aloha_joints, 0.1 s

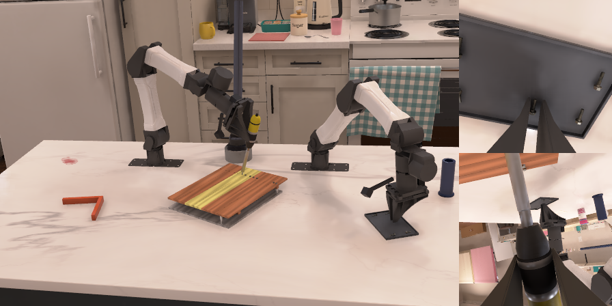R joints 65 -7 119 7 91 0, 244 90 938, 39 79 -47, -90 44 0, 32. L joints -35 43 68 68 95 81, 442 531 777, -5 8 -100, -90 -43 1, 11. Camera 2036 417 1634, -90 -20 -38, -19 98 -6
[-0.605, 0.754, 1.187, 1.193, 1.661, 1.411, 0.15, 1.138, -0.127, 2.075, 0.115, 1.592, 0.009, 0.42]

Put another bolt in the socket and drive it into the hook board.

[-0.603, 0.754, 1.167, 1.211, 1.661, 1.411, 0.15, 1.138, -0.125, 2.073, 0.116, 1.591, 0.008, 0.36]
